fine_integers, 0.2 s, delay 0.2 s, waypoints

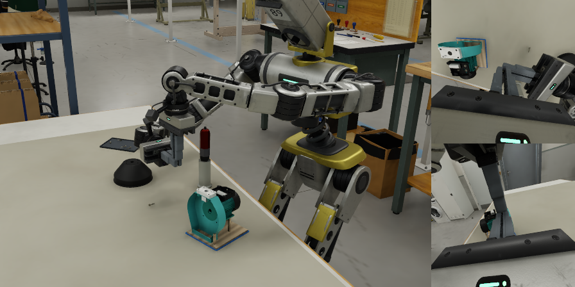R 538 -48 172, 18 98 0, 98 -18 0, 2. L 541 -39 198, 0 0 -100, -12 -99 0, 6. Base. Camera 1278 920 724, -62 -68 -38, -74 67 1
53843,-4786,17212,-13382,-11226,-13383,221,54067,-3911,19795,-31330,1889,-54,626,0,0,0

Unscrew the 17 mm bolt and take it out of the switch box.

53795,-4828,17182,-13398,-11210,-13370,549,54068,-3910,19792,-31330,1888,-57,2126,-16,0,0
